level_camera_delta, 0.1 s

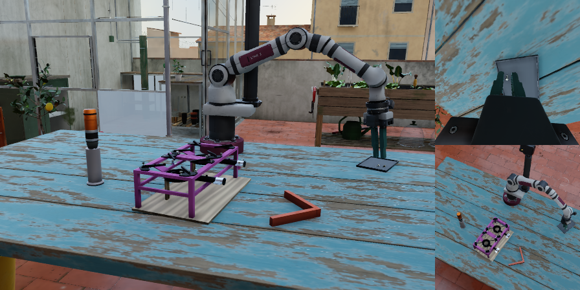R 530 313 1155, 13 99 -5, -56 11 82, 14. Camera 364, 0 24 97, 100 -1 0

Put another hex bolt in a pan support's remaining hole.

R513506508497496500500
